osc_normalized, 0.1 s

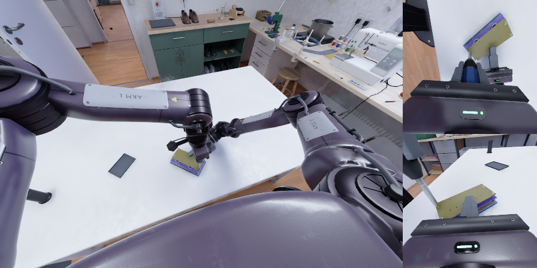R 446 -80 46, -24 92 -29, 97 26 1, 0. L 367 -98 151, 0 -1 -100, 100 0 0, 28. Base. Camera 125 -26 654, 56 -19 -81, -33 -95 0

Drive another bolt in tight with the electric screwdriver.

[0.000, 0.000, 0.000, 0.000, 0.000, 0.000, 0.92, 0.001, 0.002, -0.018, 0.000, 0.000, 0.000, 1.00, 0.000, 0.000, 0.000]
